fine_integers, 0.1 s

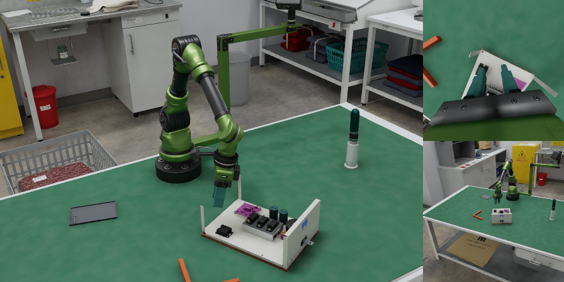R 373 -35 109, -9 -16 -98, -89 46 1, 35. Camera 1417 -569 905, -79 40 -46, 47 88 -4
37339,-3521,10866,15452,-25387,1369,3480

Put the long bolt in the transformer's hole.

36220,-4801,11158,13220,-26134,1357,3480
